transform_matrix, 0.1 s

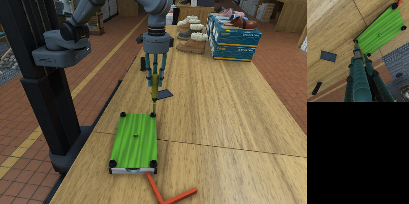R 613 -225 223, 0 -2 -100, 16 -99 1, 34. Base. Camera 708 -931 610, -12 81 -57, 99 15 2
matrix: 0.987 0.158 -0.001 0.613 0.158 -0.987 -0.015 -0.225 -0.004 0.015 -1.000 0.223; gripper: 0.034
base: 0.000 0.000 0.000

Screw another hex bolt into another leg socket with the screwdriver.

matrix: 0.987 0.159 -0.001 0.613 0.159 -0.987 -0.015 -0.225 -0.004 0.015 -1.000 0.224; gripper: 0.025
